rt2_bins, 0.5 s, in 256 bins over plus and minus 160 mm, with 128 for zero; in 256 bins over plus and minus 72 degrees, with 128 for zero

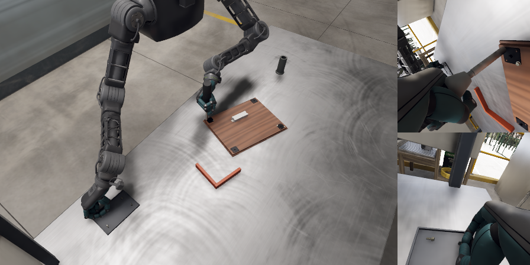R 390 -744 -1, 25 -9 -96, -32 -95 1, 0, tips 17 39 106, 19 54 108, 6 43 74, -10 40 66. L 415 -164 120, 91 -31 -26, 39 86 33, 0, tips 37 -65 102, 19 -35 72, 5 -34 71, -9 -30 68. Base. Camera 936 -801 962, -45 47 -76, 72 69 0

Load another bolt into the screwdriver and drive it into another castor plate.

0 128 128 129 128 128 128 255 128 131 126 129 125 126 128 128 126 128 128 126 128 128 128 128 128 128 255 128 128 128 128 128 128 128 128 128 128 128 128 128 128 128
